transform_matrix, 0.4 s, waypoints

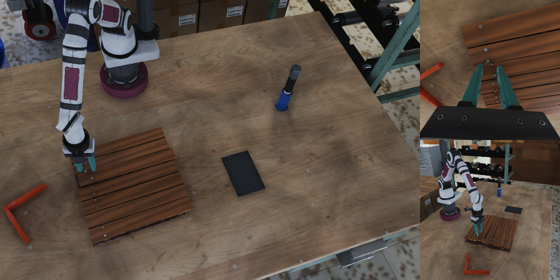R 358 -191 72, 0 0 -100, 24 97 0, 28. Camera 1003 -117 1210, -47 24 -85, 32 94 8
matrix: -0.971 0.237 -0.003 0.358 0.237 0.971 0.003 -0.191 0.003 0.002 -1.000 0.072; gripper: 0.028

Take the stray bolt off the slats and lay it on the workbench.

matrix: -0.951 0.309 -0.003 0.358 0.309 0.951 0.003 -0.194 0.004 0.002 -1.000 0.062
